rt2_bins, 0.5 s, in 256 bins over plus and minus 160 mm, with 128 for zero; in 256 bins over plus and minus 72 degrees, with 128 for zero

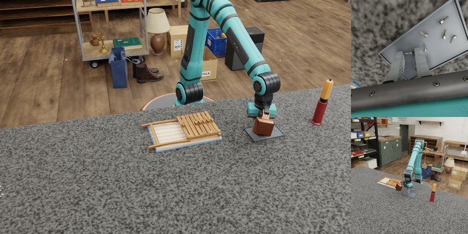R 658 -54 16, 0 0 -100, 61 79 0, 21. Base. Camera 1378 -928 855, -69 43 -58, 53 85 0

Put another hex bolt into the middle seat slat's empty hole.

0 129 129 147 123 122 91 215 128 128 128
